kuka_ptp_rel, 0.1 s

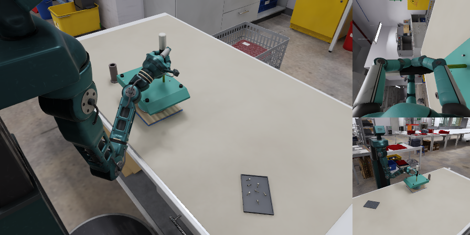R joints -34 5 123 -77 -22 -82, 542 251 267, 86 51 -6, -30 41 -86, 16, tips 0 -8 143, 7 4 144, -28 16 152. Torso joints 546. Base. Camera -33 -556 813, 46 59 -67, 79 -61 1

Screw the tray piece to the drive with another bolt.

PTP_REL {A1 0.40, A2 0.59, A3 1.26, A4 4.07, A5 -0.41, A6 -4.88}
GRIP(1.3)
